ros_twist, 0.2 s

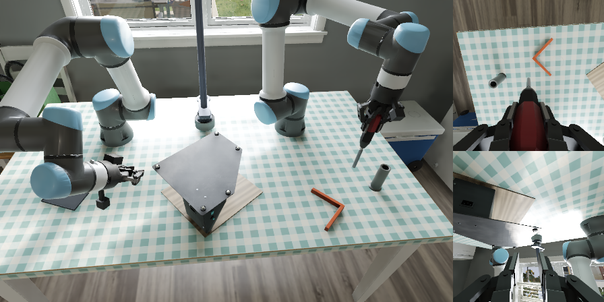R 548 -226 1013, -67 38 -63, -50 -87 1, 29. L 497 515 1100, -1 1 -100, -6 -100 -1, 33. Camera 1165 -8 1638, -74 7 -67, 9 100 1

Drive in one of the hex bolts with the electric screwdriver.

right_twist: {linear: {x: -0.023, y: -0.192, z: 0.043}, angular: {x: -0.15, y: -0.29, z: -0.03}}
right_gripper: {position: 0.029}
left_twist: {linear: {x: 0.039, y: -0.232, z: 0.014}, angular: {x: 0.00, y: 0.00, z: 0.00}}
left_gripper: {position: 0.000}
